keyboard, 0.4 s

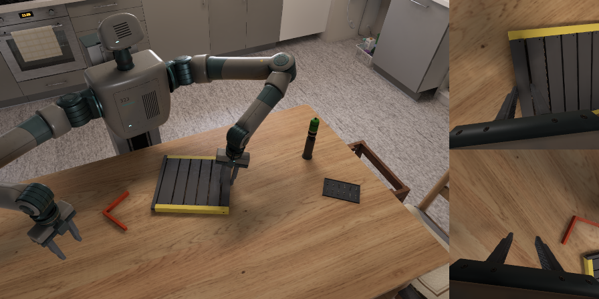R -520 972 531, 0 100 0, 44 0 90, 60. L -10 1080 889, -18 98 1, -98 -18 6, 34. Base. Camera 1114, -1 71 71, 100 2 0

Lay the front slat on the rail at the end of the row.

L> a1 w1 z15
